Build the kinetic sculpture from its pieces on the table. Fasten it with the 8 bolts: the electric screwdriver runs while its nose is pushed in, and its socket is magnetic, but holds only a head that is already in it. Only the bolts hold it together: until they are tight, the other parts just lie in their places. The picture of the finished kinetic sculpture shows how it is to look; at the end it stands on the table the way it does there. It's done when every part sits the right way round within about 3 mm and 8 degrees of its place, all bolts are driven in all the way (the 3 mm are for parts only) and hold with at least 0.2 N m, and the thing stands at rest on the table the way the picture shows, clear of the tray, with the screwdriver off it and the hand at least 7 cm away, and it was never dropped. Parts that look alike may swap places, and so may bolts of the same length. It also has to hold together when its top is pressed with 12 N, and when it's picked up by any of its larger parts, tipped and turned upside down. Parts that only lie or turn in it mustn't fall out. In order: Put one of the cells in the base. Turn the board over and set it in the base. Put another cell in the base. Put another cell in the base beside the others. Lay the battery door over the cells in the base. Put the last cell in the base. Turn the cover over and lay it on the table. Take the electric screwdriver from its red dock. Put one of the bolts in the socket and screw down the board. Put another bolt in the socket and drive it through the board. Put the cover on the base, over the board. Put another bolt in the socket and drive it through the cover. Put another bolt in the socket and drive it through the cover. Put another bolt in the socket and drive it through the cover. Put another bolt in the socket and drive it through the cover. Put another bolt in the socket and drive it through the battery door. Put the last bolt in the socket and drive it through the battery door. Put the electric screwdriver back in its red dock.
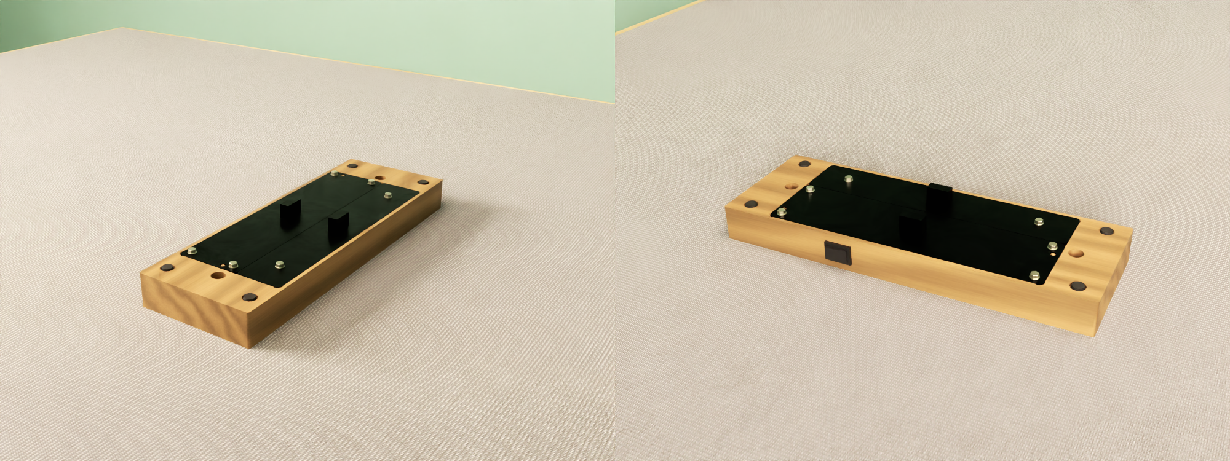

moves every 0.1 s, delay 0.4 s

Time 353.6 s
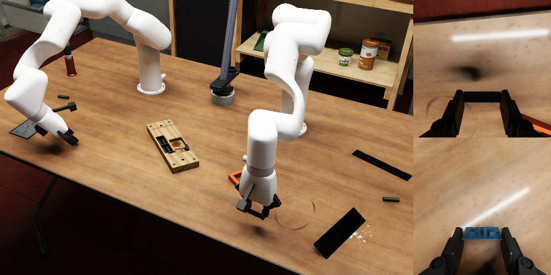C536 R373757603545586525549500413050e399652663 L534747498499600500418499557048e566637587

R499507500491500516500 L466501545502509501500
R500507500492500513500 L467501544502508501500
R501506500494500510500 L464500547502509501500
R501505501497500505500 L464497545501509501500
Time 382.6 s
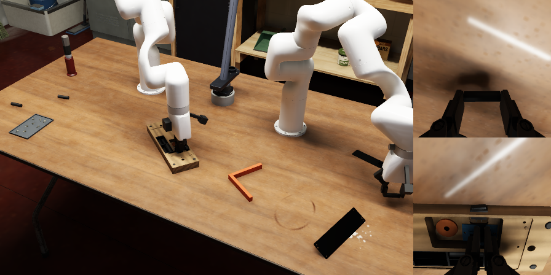C536 R476756586500600500543500410005e442636665 L648754524500600500401500511048e591634589

R499501501
hold
hold
R500501500
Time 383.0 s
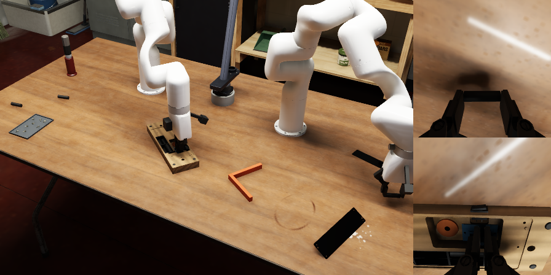C536 R476756586499600500543501410005e442636666 L648754524500600500401500511048e591634589

hold
hold
hold
hold
hold
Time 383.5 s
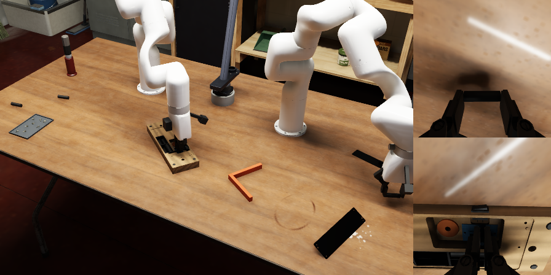C536 R476756586499600500543500410005e442636666 L648754524500600500401500511048e591634589

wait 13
R500501500500500500514
R500501500500500500507
hold
hold
hold
R500500500
R500499500
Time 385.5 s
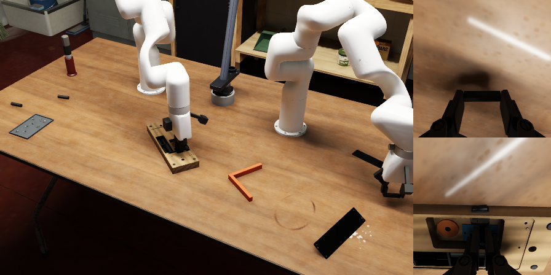C536 R476756586499600500543500410010e442636666 L648754524500600500401500511048e591634589

R500497501
R500494501
R500492500
R500491499
R500493499
hold
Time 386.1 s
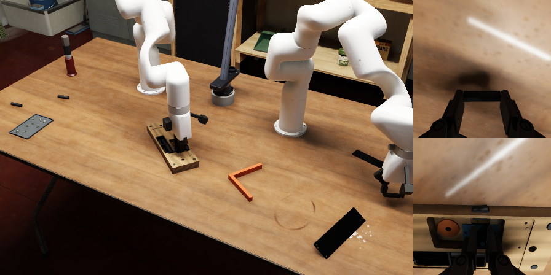C536 R476756587499600500543501410013e442635666 L648754524500600500401500511048e591634589

hold
hold
hold
hold
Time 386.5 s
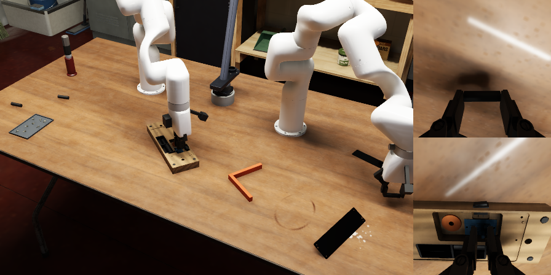C536 R476753586499600500543500410013e442634668 L648754524500600500401500511048e591634589

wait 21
R500495500 L498495501
R498489502500500500540 L493489502
R486485509500502500540 L481484506500501500500
R471487519500505500540 L466485511500503500500
R461491526500511499540 L455488517501505500500
R459493532500518499534 L449491521501506500500
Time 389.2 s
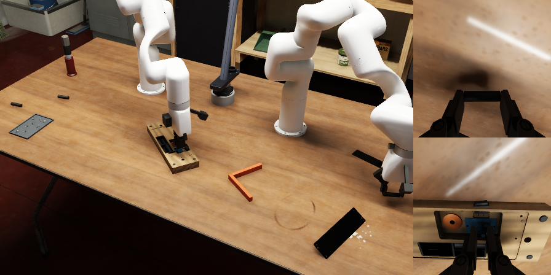C536 R476751587499600500543500410013e442634668 L647753524500600500401500511048e591634590

R457496535500523500500 L447494523501508501500
R459496532500524500500 L449498522502509501500
R458497534500525500500 L447499521502509501500
R458498536501525500500 L444499519502510501500
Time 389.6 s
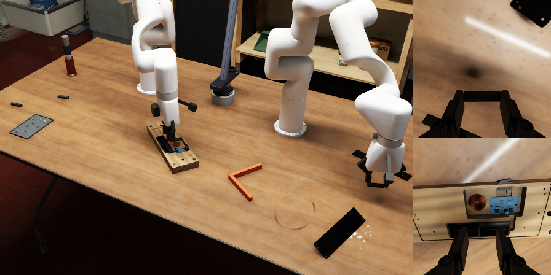C536 R463746595500600500532500405042e440629678 L632747530500600501401500516048e588628601

R458501536501524500500 L447499519501510501500
R458502532500524500500 L448500519501509502500
R456500532500525500500 L447499520501509502500
R455497531500525501500 L447497520501510501500
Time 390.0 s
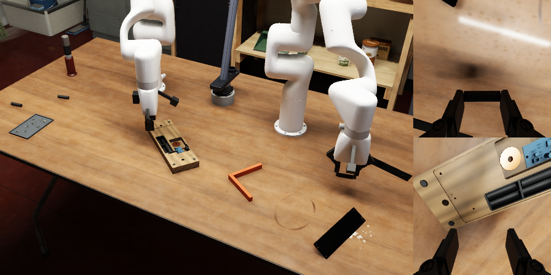C536 R446745610499600499496499400063e439624694 L610746539500600502404499528048e587624618

R456498531500525501500 L449497519501509501500
R456500533501525500500 L447498520501509502500
R459500532501524500500 L448499520502509502500
R458498531500525500500 L448500520502510502500
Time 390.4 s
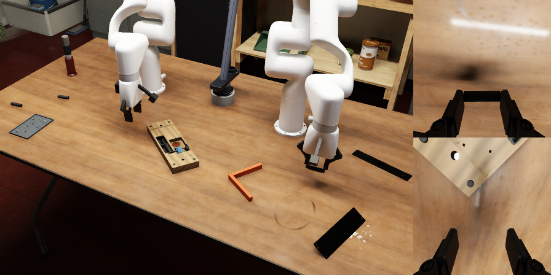C536 R428745624500600499461499408063e440623708 L587746547499600504409497541048e588623630

R458498531500525500500 L447500520501510501500
R459498529500524501500 L447501521501509502500
R456499532501525501500 L445499523501509502500
R456500533501525501500 L448496523501509502500
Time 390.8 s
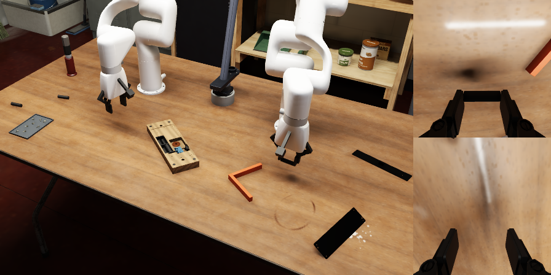C536 R410744638500600500431500428063e443624717 L565745556498600506416495553048e589624636

R456500534500525500500 L448496522501509502500
R456499535500525500500 L447499522501509502500
R456499534501525501500 L447501522501509502500
R457501532501524501500 L449501520501509502500
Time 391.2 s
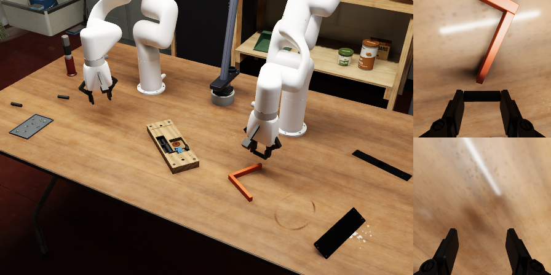C536 R392744651500600500409500458063e446625720 L543745566497600507424493564048e589624636

R455502532501524501500 L448501520501510502500
R455502530500523501500 L449500519501509502500
R457506530500518500500 L447500520501509502500
R462510529500512500500 L446499520501509502500
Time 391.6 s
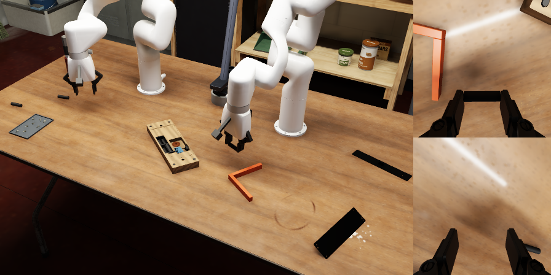C536 R374744666500600500400500493063e446624717 L521744575496600509433491574048e586623632

R476512520 L448500520501509502500
R486513512501502501500 L445500521501510503500
R496510503 L448502520500509502500
L449502520500508502500
